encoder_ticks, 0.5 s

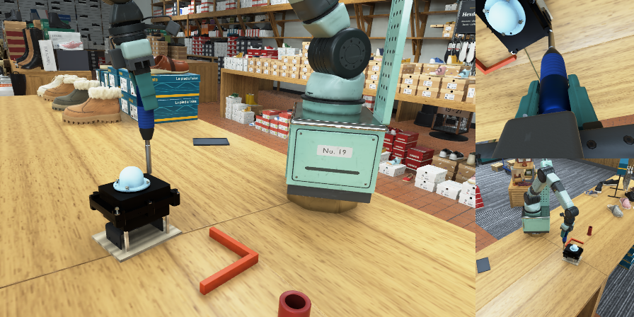R joints -29 35 6 94 -5 64 -3, 396 221 271, -17 -14 -98, 64 -77 0, 34. Camera 81 870 389, 17 -93 -32, -98 -19 4
1716,2443,2111,3113,1994,2778,2012,34

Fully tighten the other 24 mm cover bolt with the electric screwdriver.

1716,2443,2111,3113,1994,2778,2013,24
